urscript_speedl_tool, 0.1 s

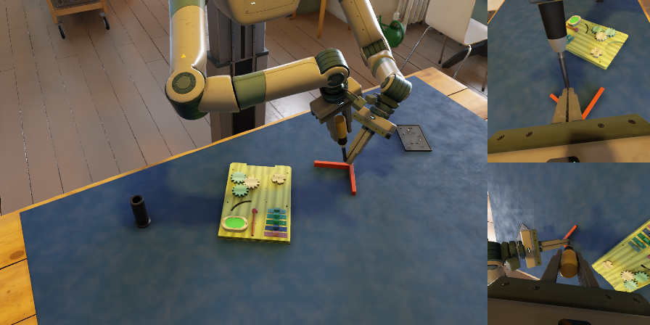R 274 725 876, 29 93 23, -84 36 -40, 35. L 332 880 924, -48 79 -38, -62 -1 78, 2. Base. Camera 1736, 0 69 72, 100 0 0

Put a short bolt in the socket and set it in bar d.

speedl(in_tool([0.000, 0.000, 0.000, -0.01, 0.01, -0.83]), a=5) # right
rq_move(254) # right
speedl(in_tool([0.000, 0.000, 0.000, 0.00, 0.00, 0.00]), a=5) # left
rq_move(255) # left
set_base([0.000, 0.000, 0.00])
